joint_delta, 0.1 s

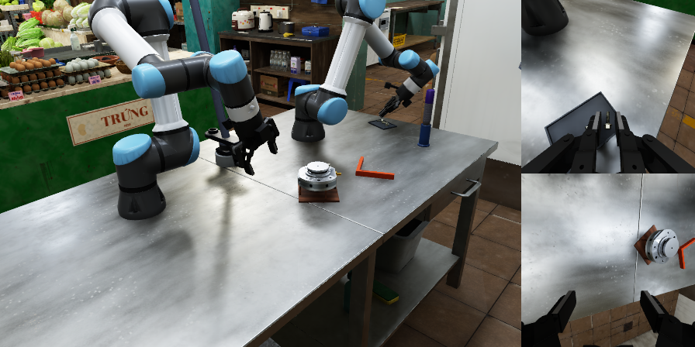R joints -9 -12 119 104 70 -9, 463 -264 231, -1 34 -94, 1 94 34, 85. L joints -72 22 111 98 114 -30, 221 787 52, -55 -38 -74, -56 83 -1, 19. Camera 1184 -959 673, -65 62 -43, 70 71 -4

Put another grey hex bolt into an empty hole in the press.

L501504501506501502500
